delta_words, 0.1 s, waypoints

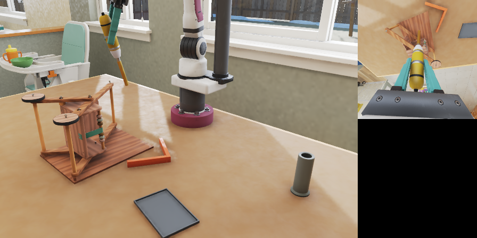R -193 136 882, -28 96 -2, 38 9 -92, 32. Camera 1261, 0 40 92, 100 0 0

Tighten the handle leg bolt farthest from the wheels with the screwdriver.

R left 21 up 2 away 40 cw 13 tipleft 3 close 31
